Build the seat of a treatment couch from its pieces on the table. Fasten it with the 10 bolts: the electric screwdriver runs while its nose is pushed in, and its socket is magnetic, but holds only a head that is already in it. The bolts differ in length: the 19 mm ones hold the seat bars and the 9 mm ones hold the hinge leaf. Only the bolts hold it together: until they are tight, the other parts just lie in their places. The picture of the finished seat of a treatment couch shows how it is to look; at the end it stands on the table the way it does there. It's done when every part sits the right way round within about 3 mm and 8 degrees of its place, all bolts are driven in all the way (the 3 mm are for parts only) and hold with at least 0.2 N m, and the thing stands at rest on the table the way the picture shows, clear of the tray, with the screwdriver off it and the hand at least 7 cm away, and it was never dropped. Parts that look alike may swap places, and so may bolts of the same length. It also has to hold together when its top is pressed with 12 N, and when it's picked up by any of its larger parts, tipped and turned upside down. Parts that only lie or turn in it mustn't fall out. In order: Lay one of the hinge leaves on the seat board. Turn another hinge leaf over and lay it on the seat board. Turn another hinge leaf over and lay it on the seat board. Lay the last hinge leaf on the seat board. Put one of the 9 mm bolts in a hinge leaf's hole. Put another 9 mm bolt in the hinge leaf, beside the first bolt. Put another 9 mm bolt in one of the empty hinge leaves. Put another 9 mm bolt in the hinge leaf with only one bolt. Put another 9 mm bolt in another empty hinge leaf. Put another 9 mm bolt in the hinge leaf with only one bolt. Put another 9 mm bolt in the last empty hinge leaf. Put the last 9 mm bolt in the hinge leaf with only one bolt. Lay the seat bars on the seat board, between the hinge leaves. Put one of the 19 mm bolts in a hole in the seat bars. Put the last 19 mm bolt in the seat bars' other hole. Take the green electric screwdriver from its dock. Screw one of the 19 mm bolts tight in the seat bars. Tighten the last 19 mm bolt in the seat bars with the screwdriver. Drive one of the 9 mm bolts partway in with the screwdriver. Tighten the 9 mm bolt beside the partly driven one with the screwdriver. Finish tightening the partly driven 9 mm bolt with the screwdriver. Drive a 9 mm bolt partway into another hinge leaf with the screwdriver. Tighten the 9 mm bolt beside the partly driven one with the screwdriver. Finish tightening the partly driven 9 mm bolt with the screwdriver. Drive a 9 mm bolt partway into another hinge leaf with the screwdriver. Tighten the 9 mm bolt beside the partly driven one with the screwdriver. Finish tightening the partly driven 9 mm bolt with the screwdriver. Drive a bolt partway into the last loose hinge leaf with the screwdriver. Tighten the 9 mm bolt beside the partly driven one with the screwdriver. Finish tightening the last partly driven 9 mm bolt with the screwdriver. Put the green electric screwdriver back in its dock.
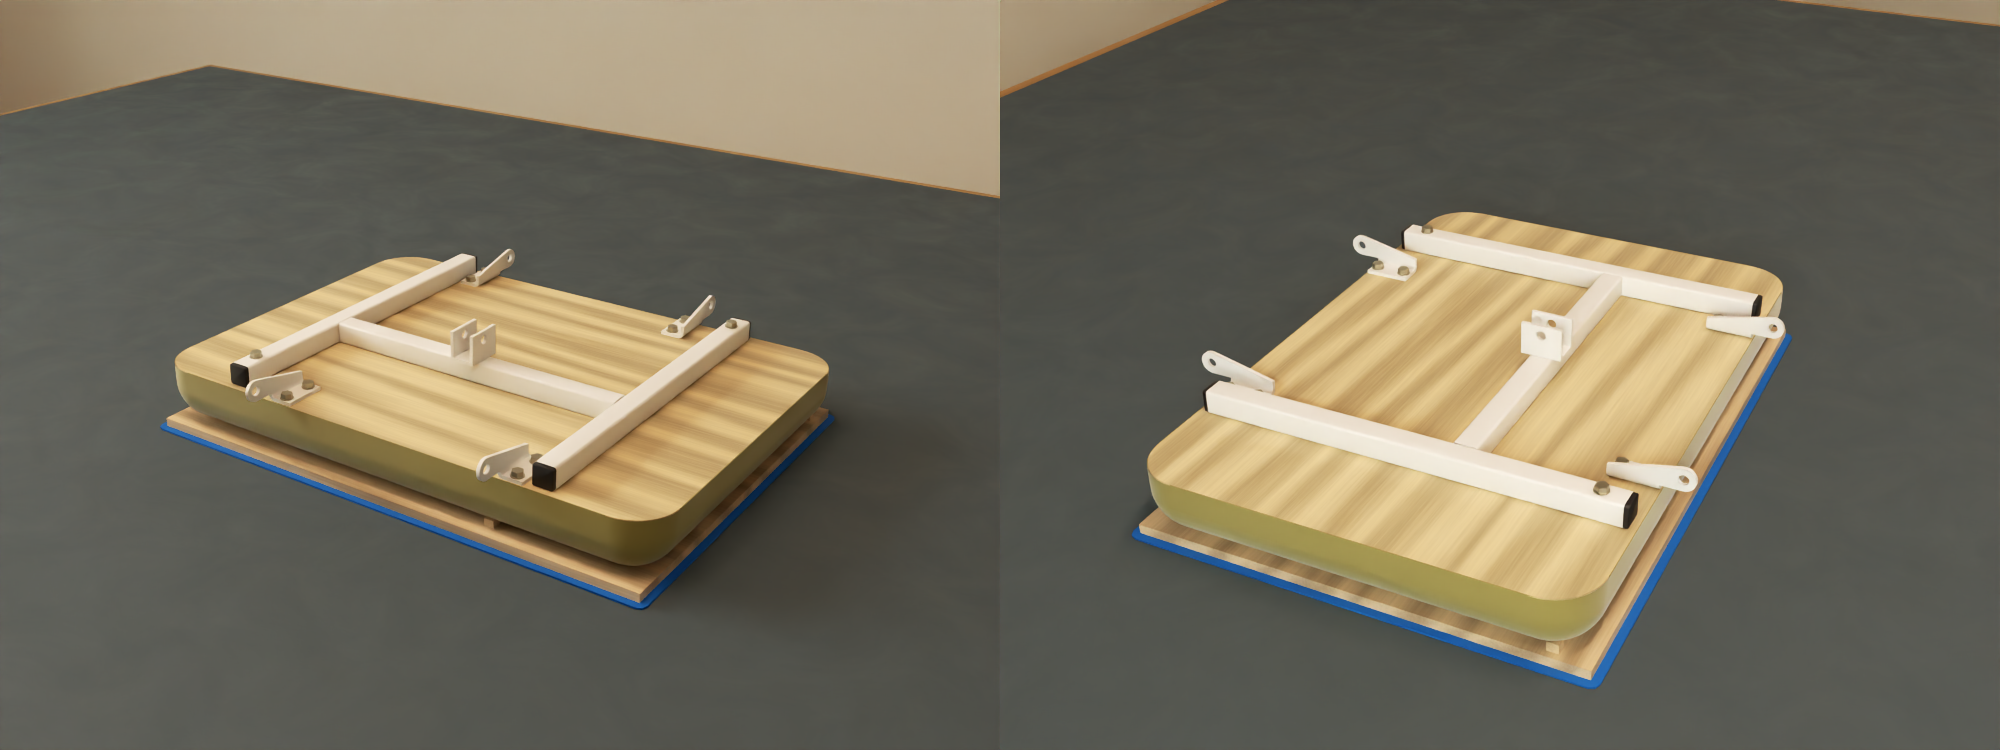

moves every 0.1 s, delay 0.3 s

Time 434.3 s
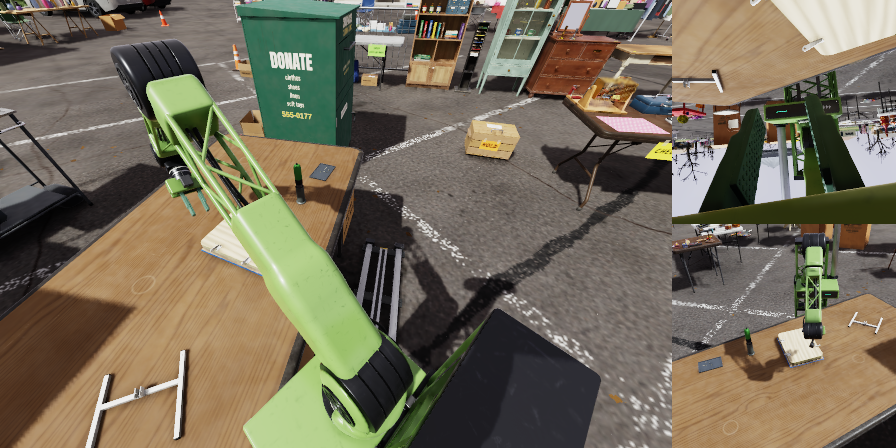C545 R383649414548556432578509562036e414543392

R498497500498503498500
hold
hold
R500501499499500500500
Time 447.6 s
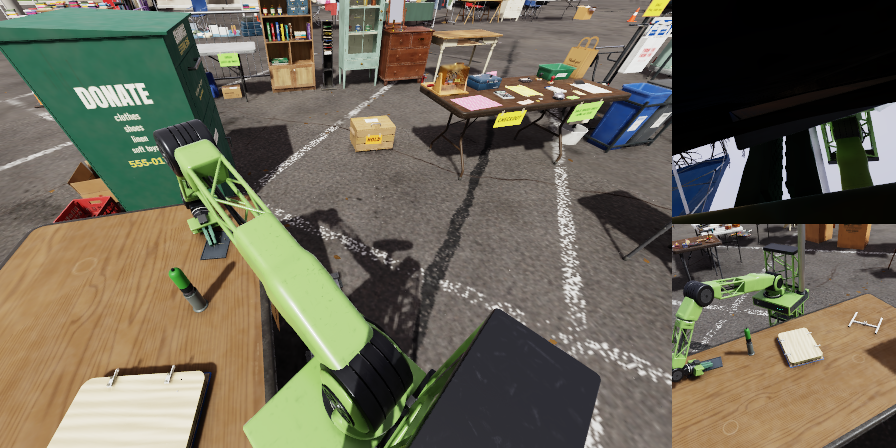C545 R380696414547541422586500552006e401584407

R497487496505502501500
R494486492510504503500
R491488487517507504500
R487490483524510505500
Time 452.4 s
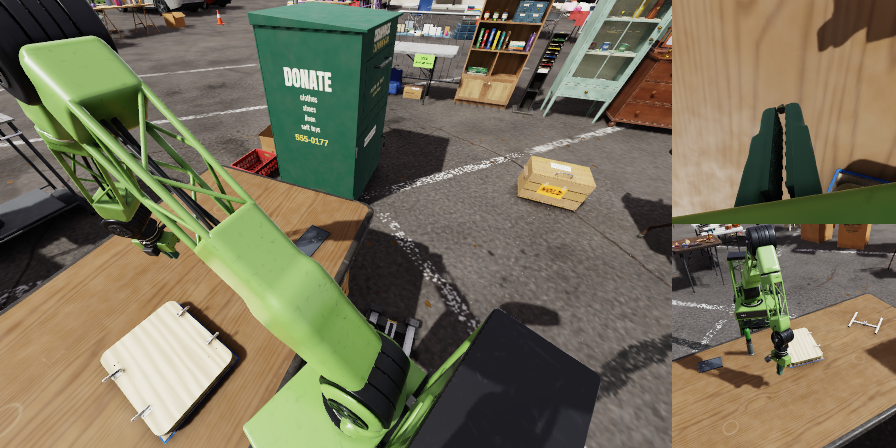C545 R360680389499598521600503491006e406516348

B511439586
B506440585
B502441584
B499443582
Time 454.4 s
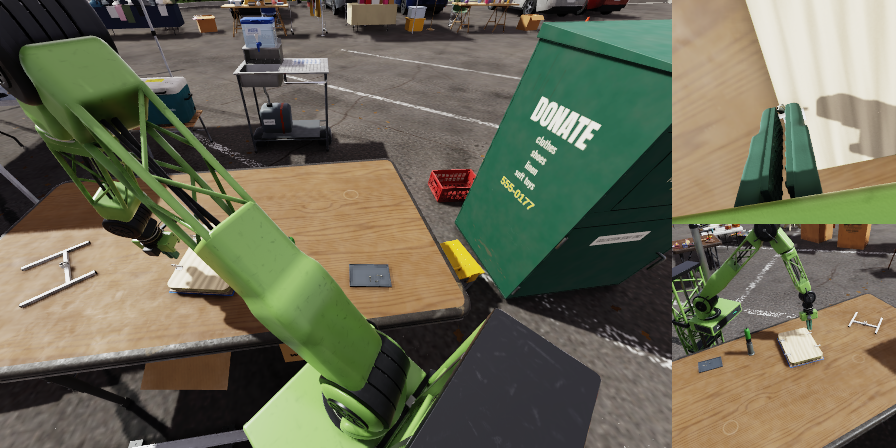C545 R360680389499598521600503491006e407516348

hold
hold
hold
hold
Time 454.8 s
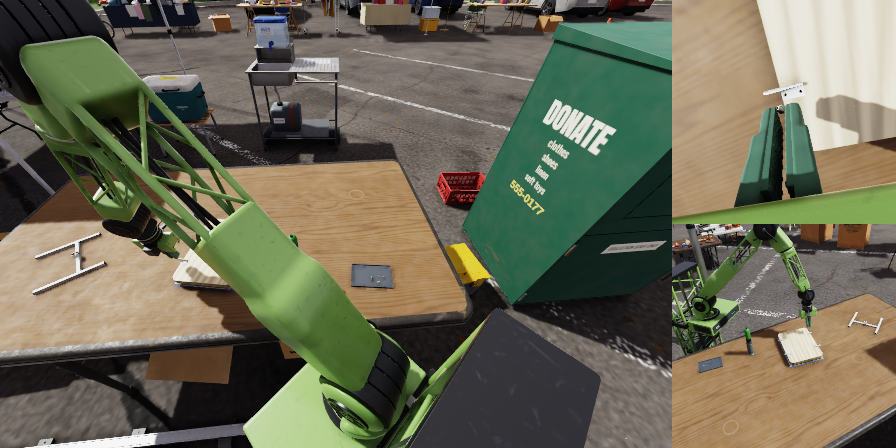C545 R360680389499598521600503491006e407516349

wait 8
R500501500
R500502500
R500504499
R499505499
R499506499
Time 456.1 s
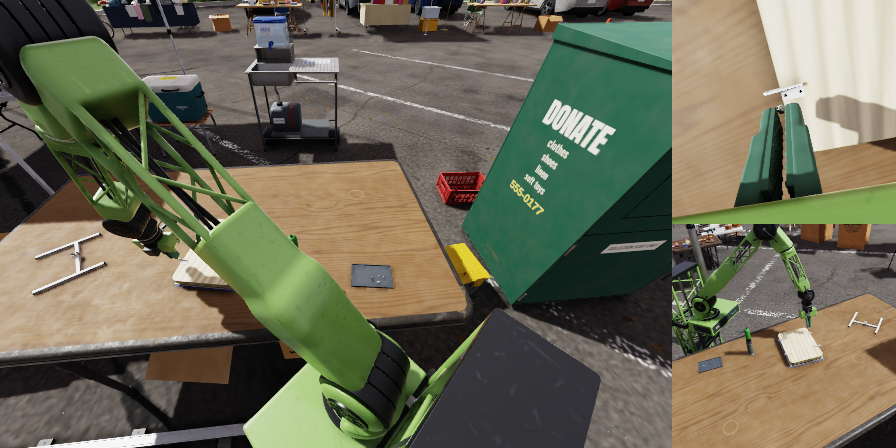C545 R360680389499598521600503491006e407516349

R499506499
R500504499
R500502500
hold
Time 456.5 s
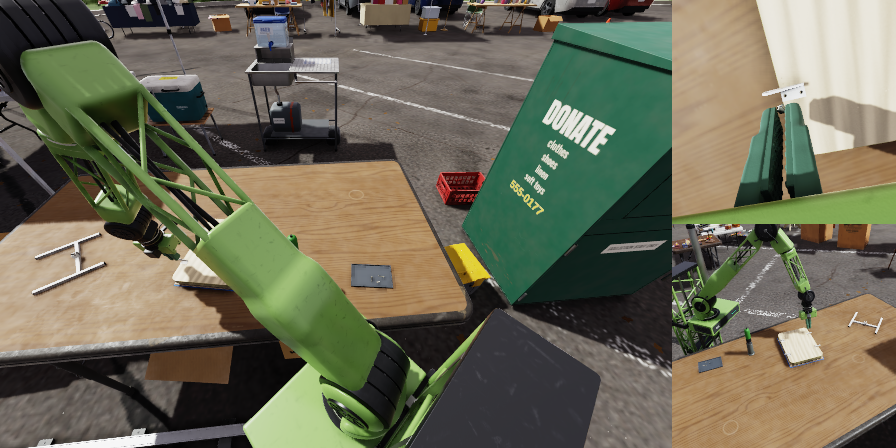C545 R360683388499598521600503491006e405518350

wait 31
R500501500
R500502500
R500506500
R500510500
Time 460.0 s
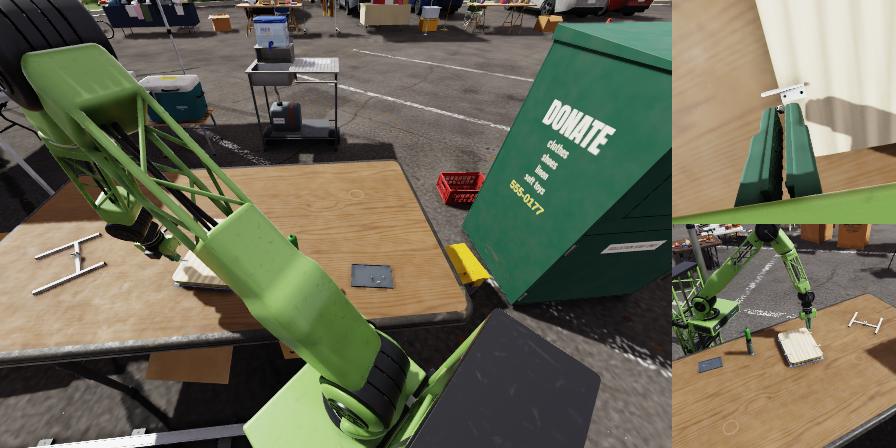C545 R360684388499598521600503491006e405519350

R500512501
R500511501
R500508500
R500505500
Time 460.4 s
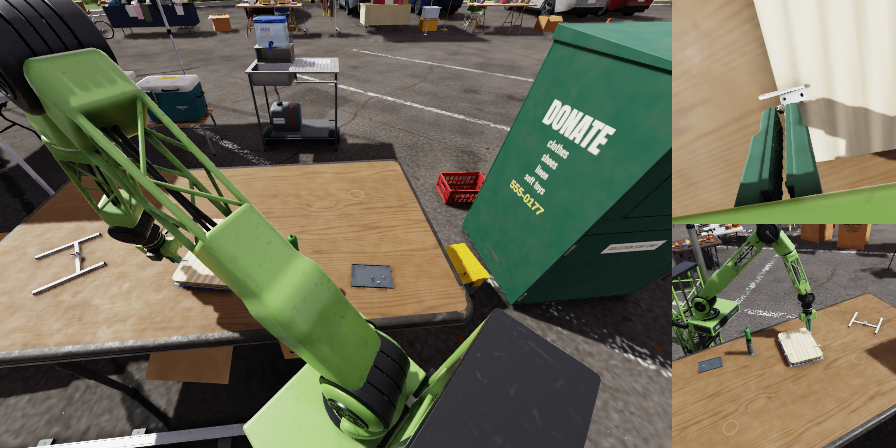C545 R360687388499598521600503491006e403521351

R500503500
R500503500
hold
R500501500
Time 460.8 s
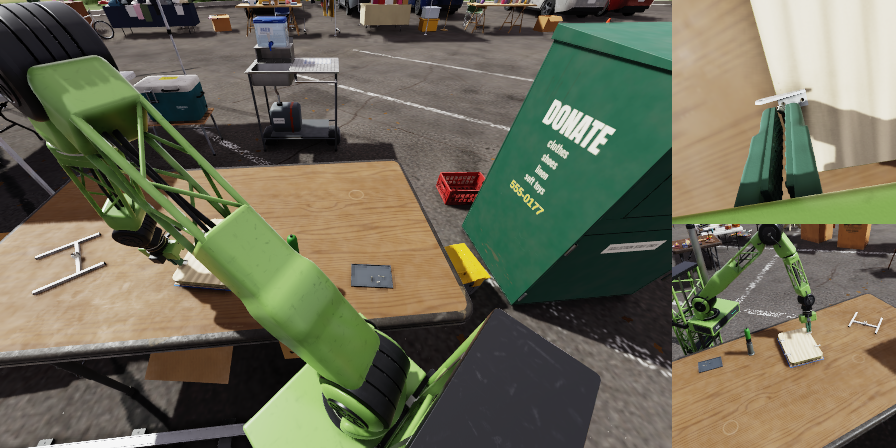C545 R360690389499598521600503491006e401523352

hold
R500501500
hold
hold
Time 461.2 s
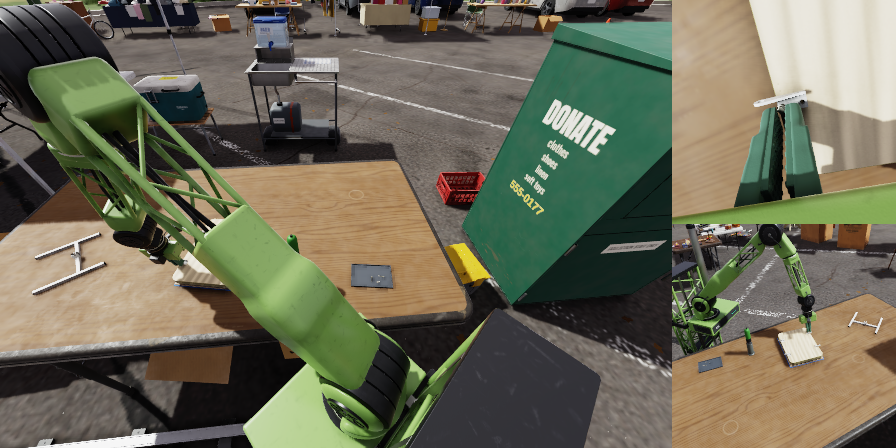C545 R360691388499598521600503491006e401523352

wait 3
R500501500
R500502500
R500503500
R500503500
hold
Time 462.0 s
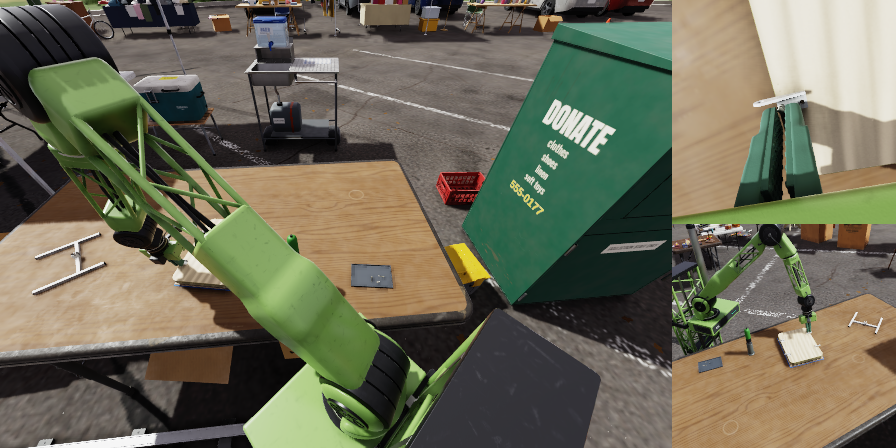C545 R360691388499598521600503491006e401524352

hold
hold
hold
hold
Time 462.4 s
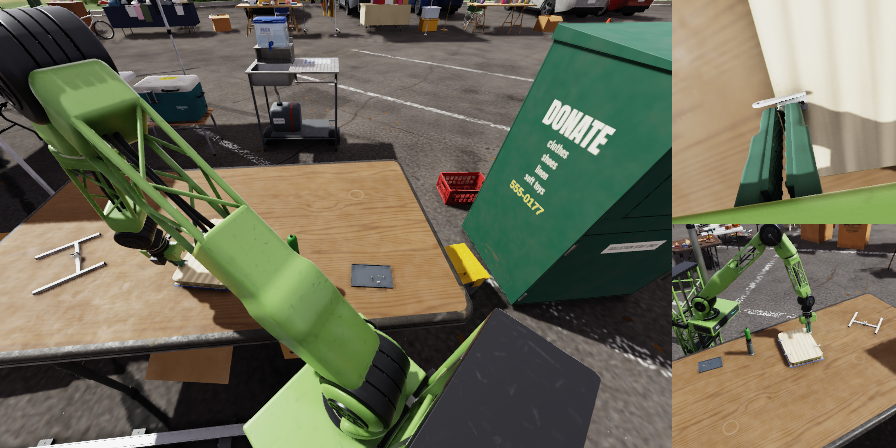C545 R360691388499598521600503491006e400524352

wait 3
R500501500
R500500500
R500499499
R501499499
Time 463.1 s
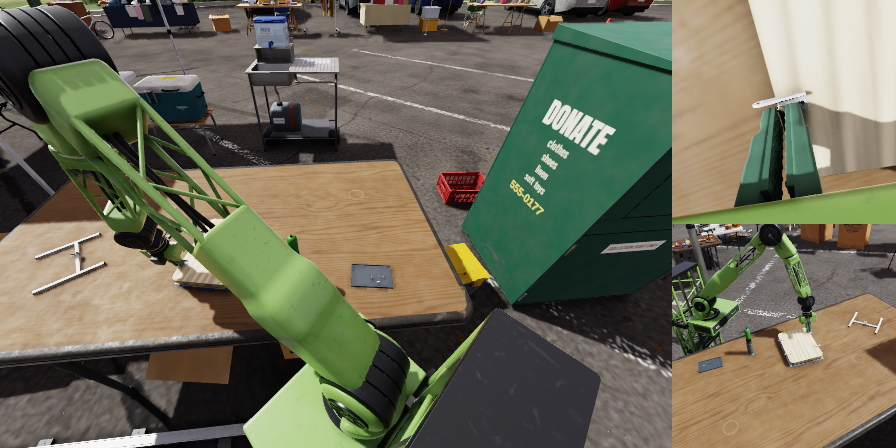C545 R360691388499598521600503491006e401524352

hold
R500501500
R500502500
R500502500
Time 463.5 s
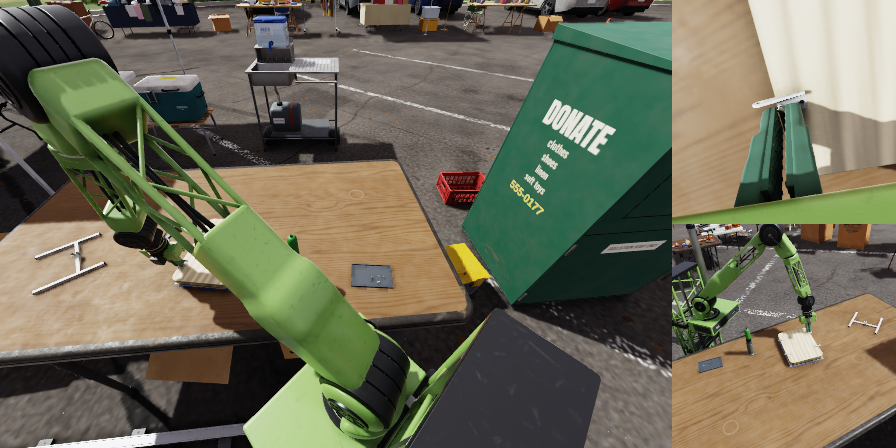C545 R360691388499598521600503491006e401524352

R500502500
hold
hold
hold
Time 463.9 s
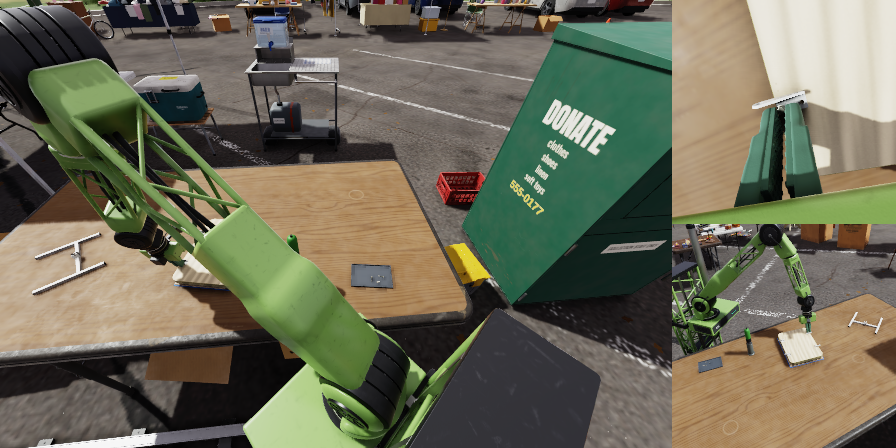C545 R360691388499598521600503491006e401524352

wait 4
R500501500
R500500500
R500499500
R499499501
hold
hold
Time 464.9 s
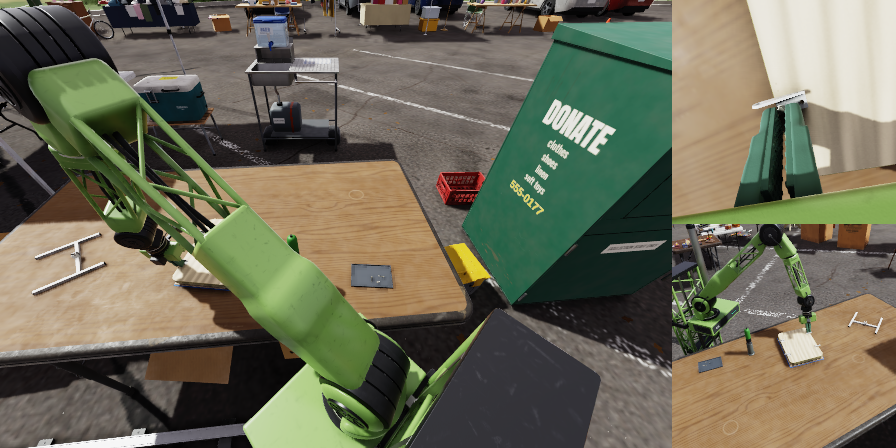C545 R360691388499598521600503491006e401524352

R500501500
R500502500
R500502500
hold
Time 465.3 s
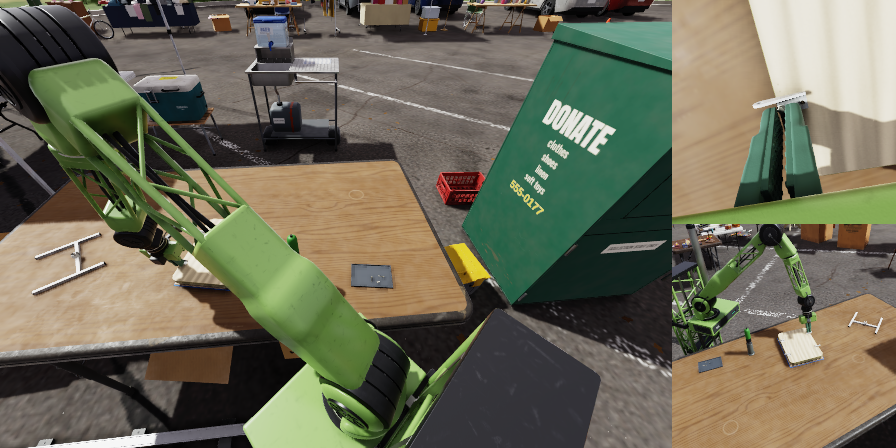C545 R360691388499598521600503491006e401524352

hold
hold
R500502500
hold
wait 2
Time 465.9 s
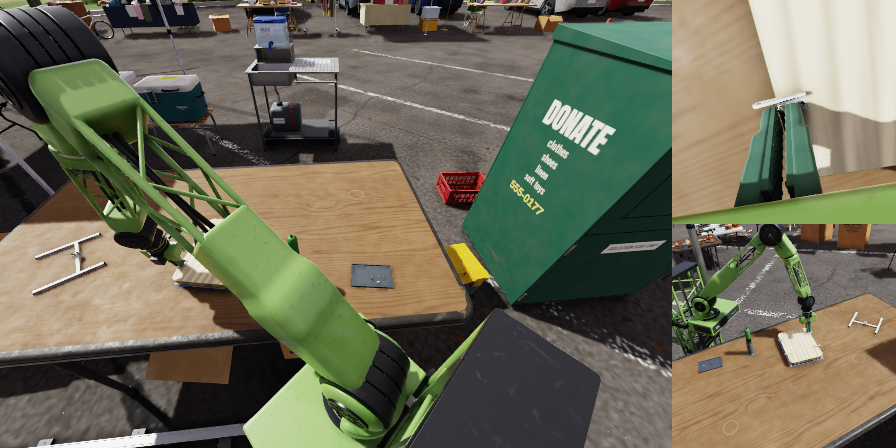C545 R360691388499598521600503491006e400524352

hold
R500500500
R500498500
hold
R501499499
R501501499
R500502500
R500503500
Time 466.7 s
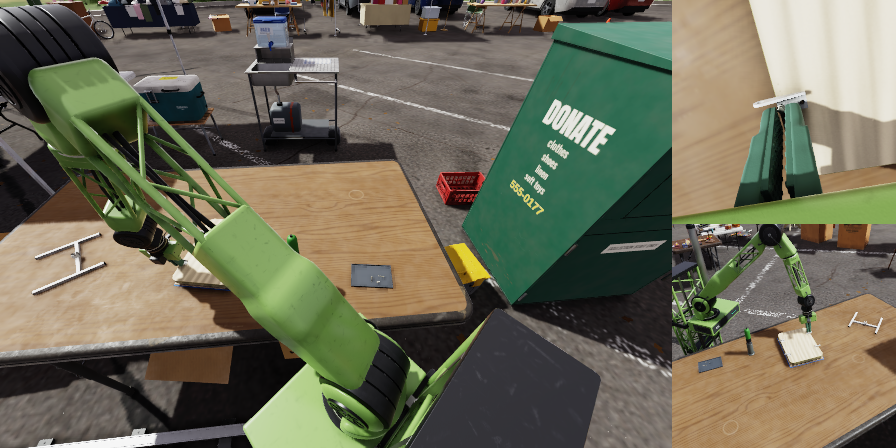C545 R360691388499598521600503491006e401523352

hold
hold
R500502500
hold
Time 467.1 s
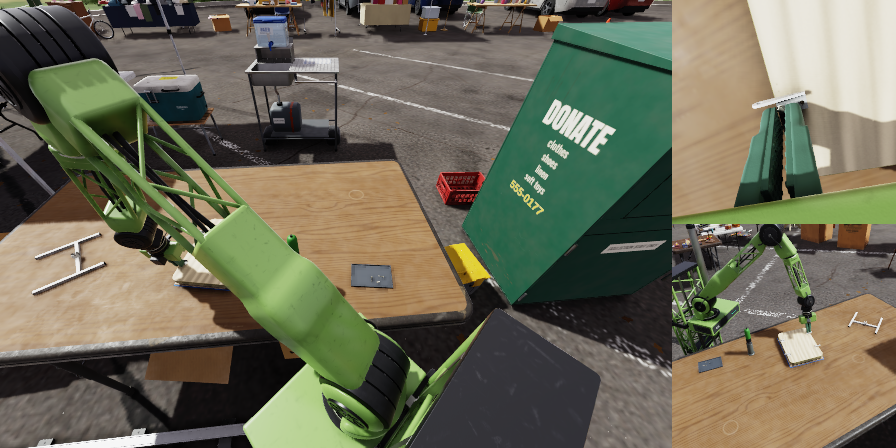C545 R360691388499598521600503491006e401524352

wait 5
R500500500
R500499500
hold
R500499501
R500500501
R500501501
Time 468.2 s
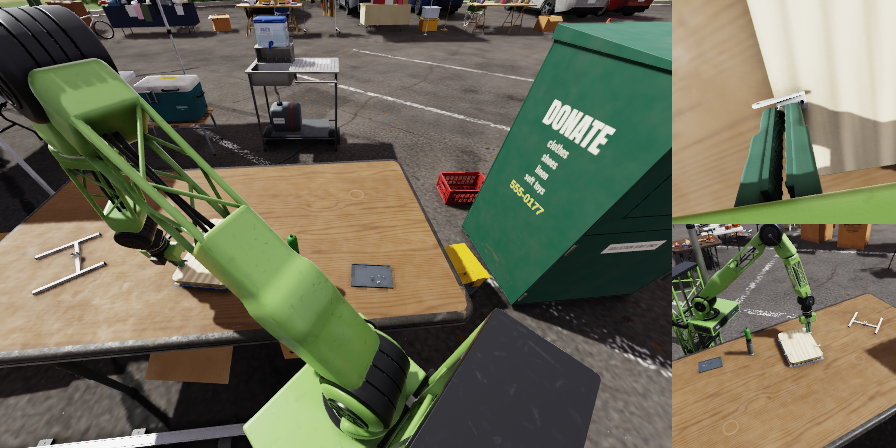C545 R360691388499598521600503491006e401524352

R500502500
R500502500
hold
R500501500
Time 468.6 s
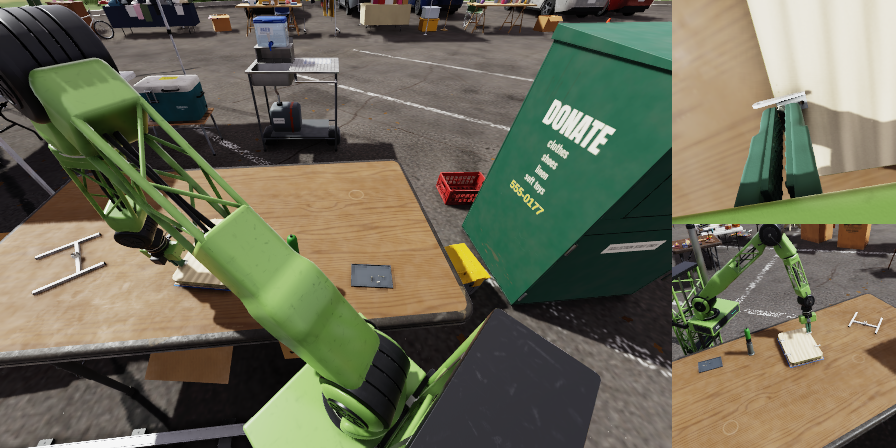C545 R360691389499598521600503491006e401524352

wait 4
R500501500500500499514
R500501500500500500504
hold
hold
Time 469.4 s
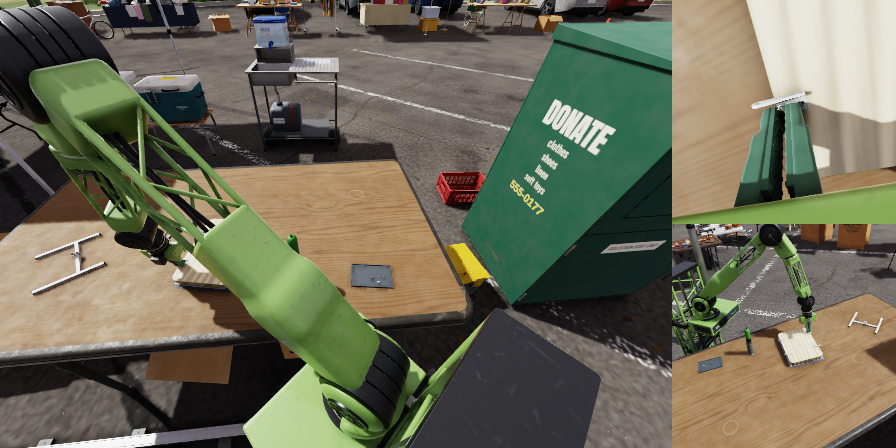C545 R360691388499598521600503491006e400524352

R500500500
R500497500
R500494500
R500490500
